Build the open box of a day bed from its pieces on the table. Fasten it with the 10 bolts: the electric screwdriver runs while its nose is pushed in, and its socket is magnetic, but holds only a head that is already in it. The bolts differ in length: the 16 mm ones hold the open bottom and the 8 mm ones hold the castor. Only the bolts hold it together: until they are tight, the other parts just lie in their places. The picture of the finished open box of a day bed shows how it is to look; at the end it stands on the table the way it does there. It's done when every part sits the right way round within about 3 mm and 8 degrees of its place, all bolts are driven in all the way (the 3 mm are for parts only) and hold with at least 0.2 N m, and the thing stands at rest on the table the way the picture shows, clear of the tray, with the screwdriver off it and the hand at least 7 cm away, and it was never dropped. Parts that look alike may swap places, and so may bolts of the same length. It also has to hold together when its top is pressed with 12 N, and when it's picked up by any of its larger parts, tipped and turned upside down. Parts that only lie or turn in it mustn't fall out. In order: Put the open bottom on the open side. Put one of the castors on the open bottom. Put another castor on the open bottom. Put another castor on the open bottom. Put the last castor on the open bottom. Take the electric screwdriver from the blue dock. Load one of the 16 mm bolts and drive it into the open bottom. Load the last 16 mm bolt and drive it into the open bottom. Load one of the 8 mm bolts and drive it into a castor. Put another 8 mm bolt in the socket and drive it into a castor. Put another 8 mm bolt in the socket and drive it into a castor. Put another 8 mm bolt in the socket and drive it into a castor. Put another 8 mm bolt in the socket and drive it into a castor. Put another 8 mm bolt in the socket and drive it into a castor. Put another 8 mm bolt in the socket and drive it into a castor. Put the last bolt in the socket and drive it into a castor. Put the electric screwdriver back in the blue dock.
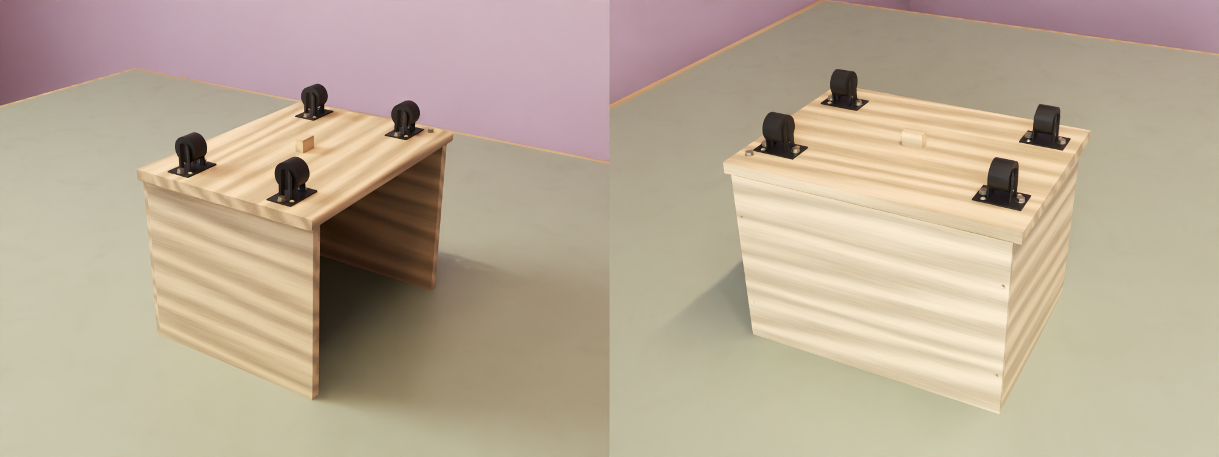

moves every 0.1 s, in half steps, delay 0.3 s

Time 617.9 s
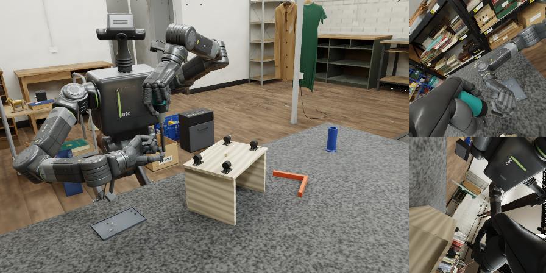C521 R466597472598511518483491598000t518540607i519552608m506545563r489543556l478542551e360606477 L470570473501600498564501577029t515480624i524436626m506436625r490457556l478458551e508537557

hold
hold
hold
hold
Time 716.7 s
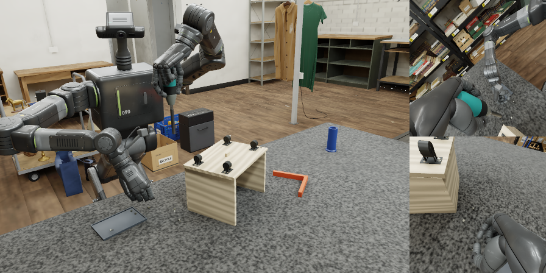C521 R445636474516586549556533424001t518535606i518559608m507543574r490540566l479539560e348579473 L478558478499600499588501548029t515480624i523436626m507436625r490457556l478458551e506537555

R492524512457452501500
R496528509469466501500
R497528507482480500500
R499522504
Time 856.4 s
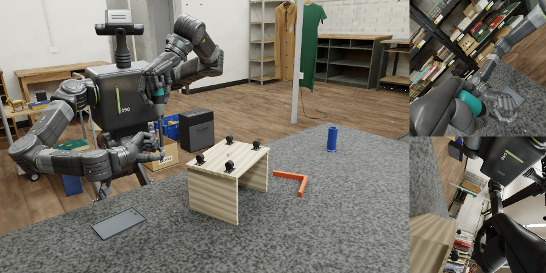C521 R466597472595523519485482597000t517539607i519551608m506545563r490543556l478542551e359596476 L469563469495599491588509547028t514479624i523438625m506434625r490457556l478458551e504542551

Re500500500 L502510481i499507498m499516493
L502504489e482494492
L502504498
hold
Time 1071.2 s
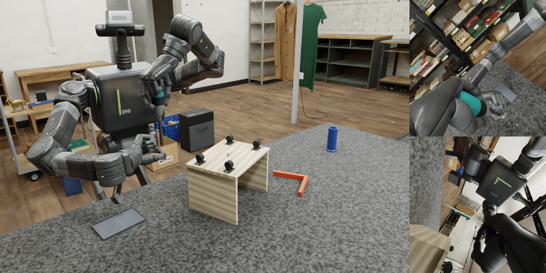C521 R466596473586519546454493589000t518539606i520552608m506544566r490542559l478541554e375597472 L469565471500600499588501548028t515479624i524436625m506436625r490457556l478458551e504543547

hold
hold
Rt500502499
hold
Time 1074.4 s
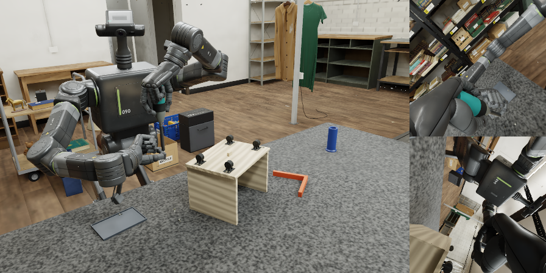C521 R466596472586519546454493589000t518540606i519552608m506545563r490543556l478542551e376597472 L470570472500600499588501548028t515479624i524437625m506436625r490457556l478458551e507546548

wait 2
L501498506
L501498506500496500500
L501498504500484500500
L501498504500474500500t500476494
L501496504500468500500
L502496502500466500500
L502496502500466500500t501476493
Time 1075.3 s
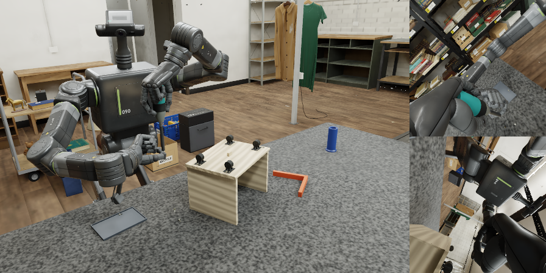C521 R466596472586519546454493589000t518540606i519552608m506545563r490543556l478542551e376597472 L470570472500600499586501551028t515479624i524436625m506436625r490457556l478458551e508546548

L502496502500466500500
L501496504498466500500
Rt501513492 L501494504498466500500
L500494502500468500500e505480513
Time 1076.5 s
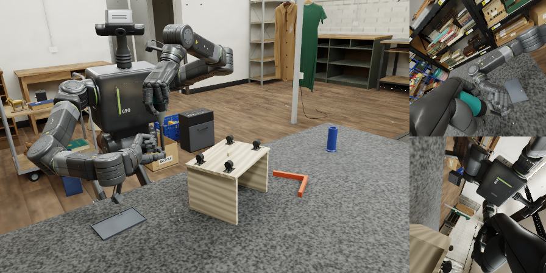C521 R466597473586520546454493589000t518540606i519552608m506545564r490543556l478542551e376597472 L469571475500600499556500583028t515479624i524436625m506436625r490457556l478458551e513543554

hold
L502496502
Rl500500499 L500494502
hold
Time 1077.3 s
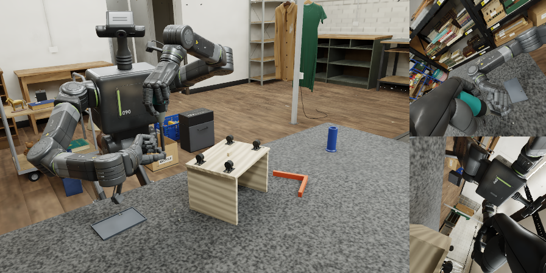C521 R466596472586519546454493589000t518540606i519552608m506545563r490543556l478542551e376598472 L469570474501600499556500583028t515479624i524436625m506436625r490457556l478458551e513542554

hold
hold
hold
hold
hold
hold
Lt500476494
hold
hold
hold
hold
hold
hold
hold
hold
hold
hold
hold
hold
hold
hold
hold
hold
hold
hold
Lt499476493
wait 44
Rt501513493
hold
hold
Li498511496
hold
hold
hold
hold
hold
hold
hold
hold
hold
hold
hold
hold
hold
hold
hold
hold
hold
hold
hold
hold
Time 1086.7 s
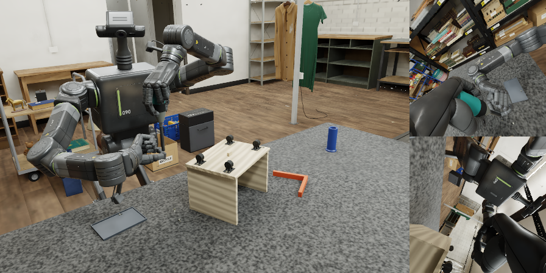C521 R466596472586519546454493589000t518540606i519552608m506545563r490543556l478542551e376597472 L469570474500600499556500583028t515479624i524437625m506436625r490457556l478458551e513542554

hold
hold
hold
hold
Lm499514493
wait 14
Rt501511494i503487490 L501496504
Rt500505498i501494497
Rt500499500i500501500
hold
Rt500498500i500502500
Rt500497500i500503500 L501496504i498510497
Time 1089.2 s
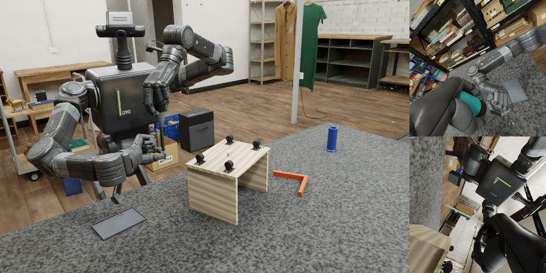C521 R466596472586519546454493589000t518539607i519551608m506545563r490543556l478542551e376597472 L469570475500600499556500583028t514479624i524437625m506436625r490457556l478458551e513542554

Rt500495500i499505500m500500501
Ri499506500m500499505r500499504l500499501
R501498504t500498500m500500506l501498505
Rt500501500m500500506r500497504l500498504
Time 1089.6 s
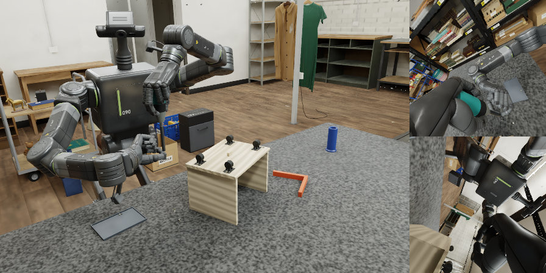C521 R466596472586519546454493589000t518537607i519554608m506545563r490543556l478542551e375598472 L469570474501600499556500583028t514479624i523437625m506436625r490457556l478458551e513542554

Rm500500505r500499505l501499506
Rm500499504r500499505
Rm500499504r500501503l501500504
R500500502m500500502r500500502l500500502 L501490504
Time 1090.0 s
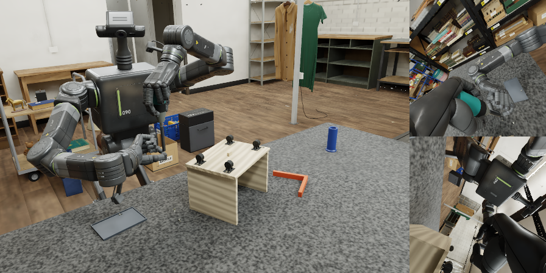C521 R466596473586519546454493589003t518534607i518559608m506545570r490540561l478540555e375598472 L469570474501600499556500583028t514479624i523436625m506436625r490457556l478458551e513542554

R500506502m500500501 L501482504
R496514499 L512474506500494500500
R489522496r500500501 L527470510500482500500
R482532494 L561480515500462500500
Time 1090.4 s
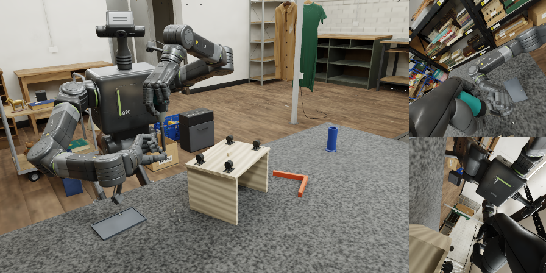C521 R466597472586519546454493589002t518535607i518560608m506544574r490540565l479539559e375598472 L470570475501600499556500583028t514479624i523436625m506436625r490457556l478458551e513542554

R482536494 L589496521500442500500e542482550
R489528496e499502504 L612510522500430500500
R496510501 L614512523498426500500e540484559
Re499512496 L597526519500438500500
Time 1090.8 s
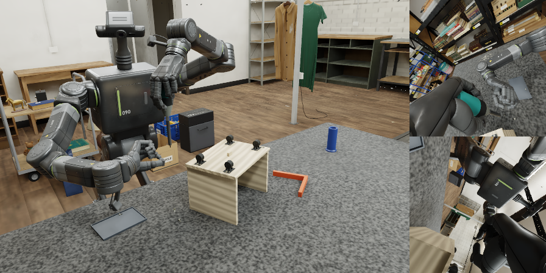C521 R463602471586519546454493589002t518535607i518560608m506544574r490540566l479539559e375599473 L476566477501600499542500591028t514479624i523436625m506436625r490457556l478458551e515539557

L569524513500456498500
L535528510500476498500
L514538507
L503530503
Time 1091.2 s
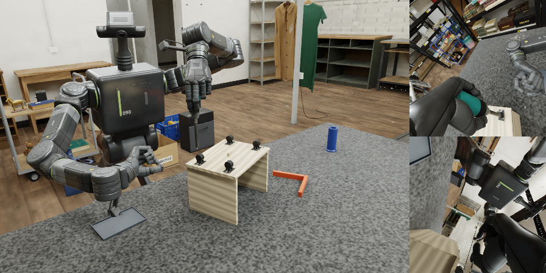C521 R463605470586519546454493589002t518535607i518560608m506544574r490540566l479539559e374601473 L494570482501600500498500600028t514479624i523436625m506436625r490457556l478458551e523537568

L500522502
L498512502
hold
hold
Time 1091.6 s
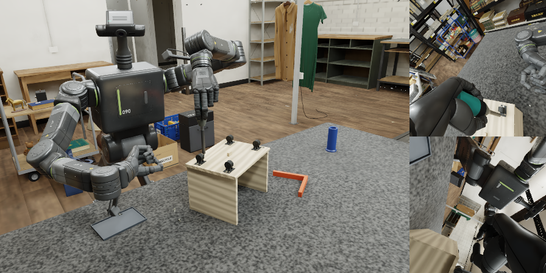C521 R462605470586519546454493589002t518535607i518560608m506544574r490540566l479539559e374600473 L497577483502600500491501600028t514479624i523436625m506436625r490457556l478458551e526539570

hold
hold
hold
hold
hold
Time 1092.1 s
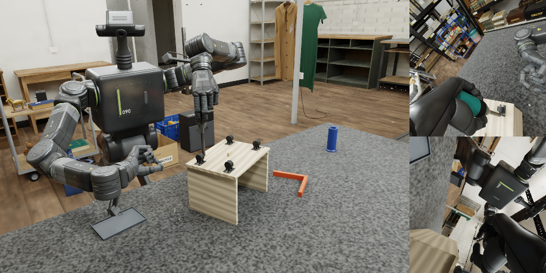C521 R462605470586519546454493589002t518535607i518560608m506544574r490540566l479539559e374600473 L497579483502600500491500600028t514479624i523436625m506436625r490457556l478458551e526540570

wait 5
Li498511497
hold
L496498501
L492498500i499511496
L492498500
hold
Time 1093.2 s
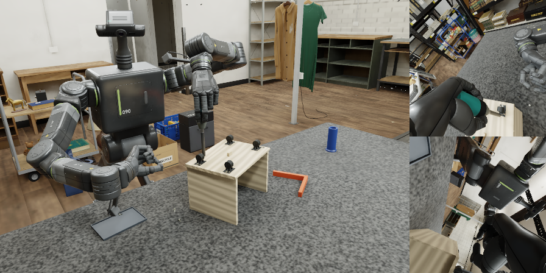C521 R462605470586519546454493589002t518535607i518560608m506544574r490540566l479539559e374600473 L497579483502600500491500600028t514479624i523436625m505436625r490457556l478458551e526540570

hold
L499496504
hold
hold
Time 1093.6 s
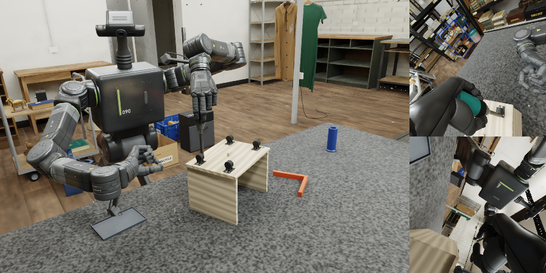C521 R462605470586519546454493589002t518535607i518560608m506544574r490540566l479539559e374600473 L496579483502600500491500600028t514479624i523437625m505436625r490457556l478458551e526540569

hold
hold
hold
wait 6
L498498502
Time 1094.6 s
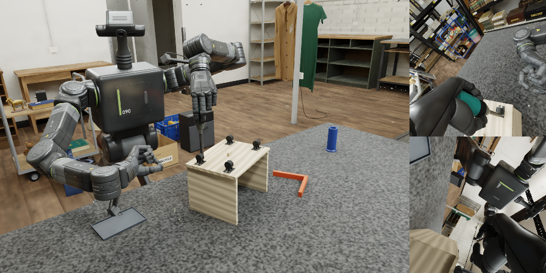C521 R462605470586519546454493589002t518535607i518560608m506544574r490540566l479539559e374600473 L495579483502600500491500600028t514479624i523437625m505436625r490457556l478458551e526540569

hold
L498500502
L500500502
L500502502
L501504504
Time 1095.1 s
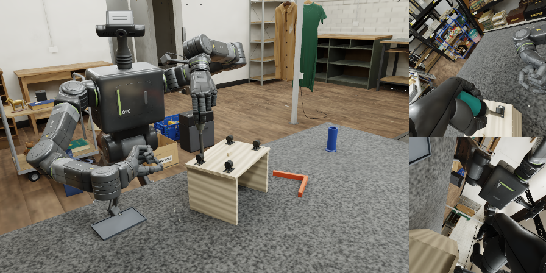C521 R462605470586519546454493589002t518535607i518560608m506544574r490540566l479539559e374600473 L495579483502600500491500600028t514479624i523437625m505436625r490457556l478458551e526540569

L499508504
L499506504
L499502504
hold
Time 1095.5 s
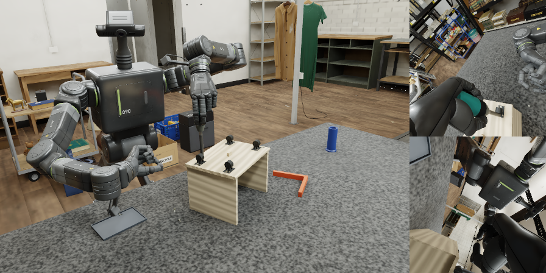C521 R462605470586519546454493589002t518535607i518560608m506544574r490540566l479539559e374600473 L496581483502600500491500600028t514479624i523437625m505436625r490457556l478458551e526540569

hold
hold
hold
Lt501476494
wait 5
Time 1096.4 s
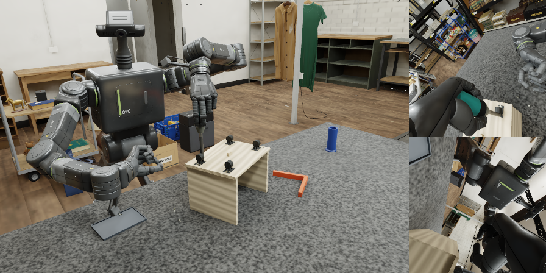C521 R462605470586519546454493589002t518535607i518560608m506544574r490540566l479539559e374600473 L495582483502600499491501600028t514479624i523437625m505436625r490457556l478458551e527541570

hold
hold
hold
hold
hold
hold
hold
hold
hold
hold
hold
hold
hold
hold
Li498512496
hold
hold
hold
hold
hold
hold
hold
hold
hold
hold
hold
hold
hold
hold
hold
hold
hold
hold
hold
hold
hold
Lm500513494
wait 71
L500494502
L500490502
L500484502
L498478502m500513494
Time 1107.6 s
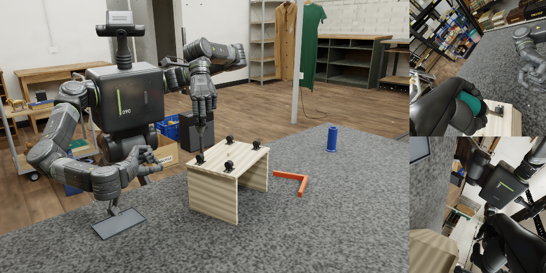C521 R462605470586519546454493589002t518535607i518560608m506544574r490540566l479539559e374600473 L495582483502600499491501600028t514479624i523437625m506436625r490457556l478458551e526541570

L499470504
L502462508
L504456507
L503454505
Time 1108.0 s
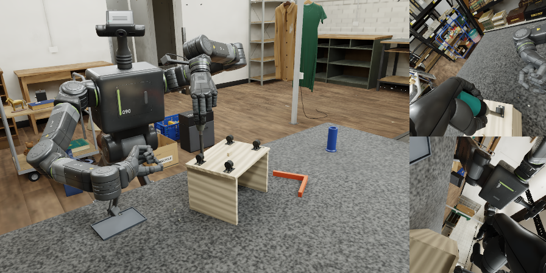C521 R462605470586519546454493589002t518535607i518560608m506544574r490540566l479539559e374600473 L495580483502600500491500600028t514479624i523437625m506436625r490457556l478458551e526540569

L501464504
Lt502476493
hold
hold
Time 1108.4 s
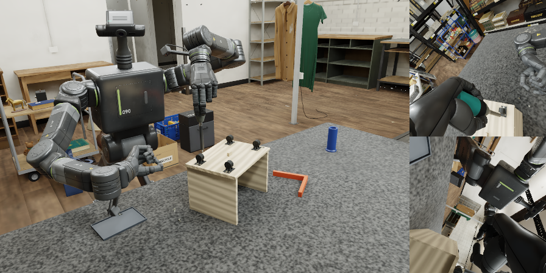C521 R462605471586519546454493589002t518535607i518560608m506544574r490540566l479539559e374600473 L496572483502600500492500600028t514479624i523437625m506436625r490457556l478458551e525538570

hold
hold
Lt501476494
hold
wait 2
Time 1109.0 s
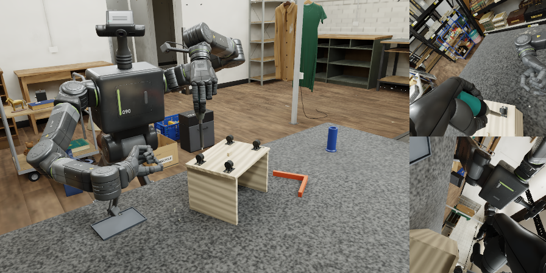C521 R462605470586519546454493589002t518535607i518560608m506544574r490540566l479539559e374600473 L496571483502600500491500600028t514479624i523437625m506436625r490457556l478458551e525537569

hold
hold
hold
hold
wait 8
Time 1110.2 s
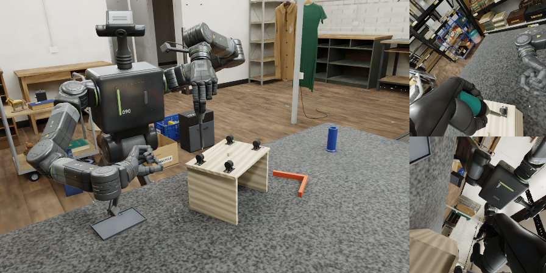C521 R462605470586519546454493589002t518535607i518560608m506544574r490540566l479539559e374600473 L496571483502600500491500600028t514479624i523437625m506436625r490457556l478458551e525537569

hold
hold
hold
hold
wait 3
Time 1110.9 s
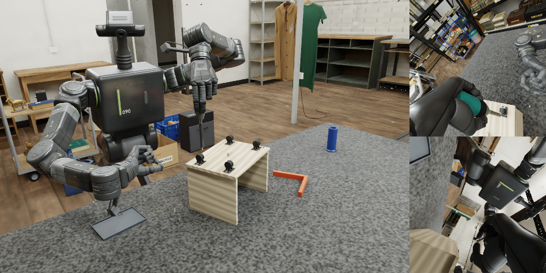C521 R462605470586519546454493589002t518535607i518560608m506544574r490540566l479539559e374600473 L496571483502600500491500600028t514479624i523437625m506436625r490457556l478458551e525537569

hold
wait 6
L499500504t500476493
L497510505
L497522505
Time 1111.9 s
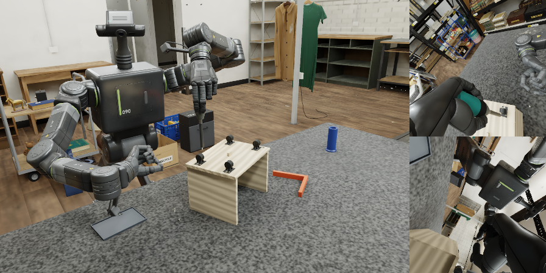C521 R462605470586519546454493589002t518535607i518560608m506544574r490540566l479539559e374600473 L496571483502600500491500600028t514479624i523437625m506436625r490457556l478458551e525537569

L497530505e507510503
L499530504
L499524504
L501514504
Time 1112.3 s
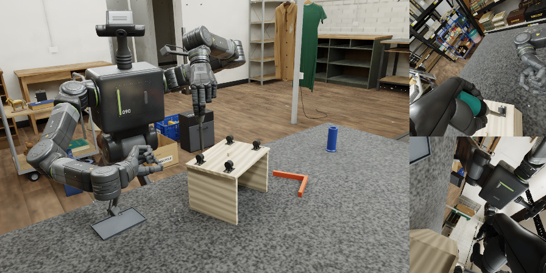C521 R462605470586519546454493589002t518535607i518560608m506544574r490540566l479539559e374600473 L496574484502600500491500600028t514479624i523437625m506436625r490457556l478458551e525538570

hold
L498498502
hold
hold
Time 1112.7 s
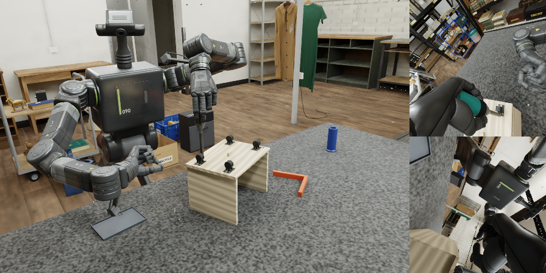C521 R462605470586519546454493589002t518535607i518560608m506544574r490540566l479539559e374599473 L496579484502600500491500600028t514479624i523437625m506436625r490457556l478458551e526540570

hold
L501496504
hold
Lt501476494
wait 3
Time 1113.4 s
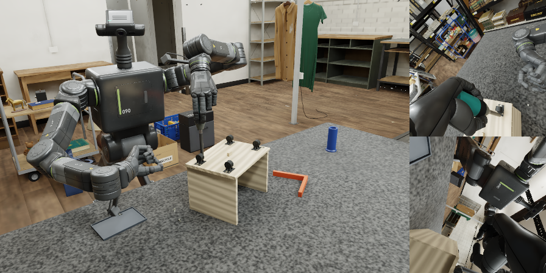C521 R462605470586519546454493589002t518535607i518560608m506544574r490540566l479539559e374599473 L496579484502600500491500600028t514479624i523437625m506436625r490457556l478458551e527540570

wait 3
L498496500
L497498497
L497498495
hold
hold
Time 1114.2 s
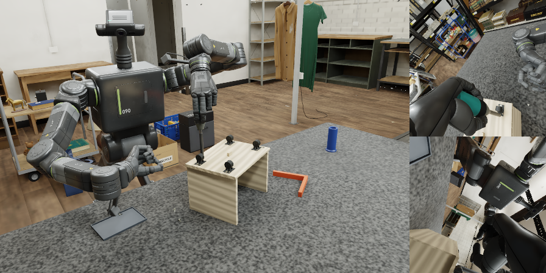C521 R462605470586519546454493589002t518535607i518560608m506544574r490540566l479539559e374599473 L496579484502600500491500600028t514479624i523437625m506436625r490457556l478458551e527540570

hold
hold
hold
hold
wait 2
